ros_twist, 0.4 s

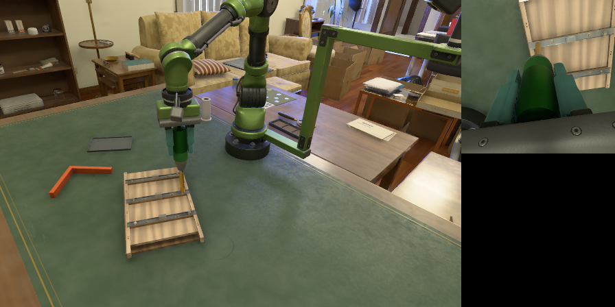R 364 93 943, 0 1 -100, 91 -42 0, 38. Camera 721 629 1331, -60 -60 -53, -73 69 5

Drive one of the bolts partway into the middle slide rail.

twist: {linear: {x: 0.000, y: 0.000, z: 0.000}, angular: {x: 0.00, y: 0.00, z: 0.00}}
gripper: {position: 0.028}
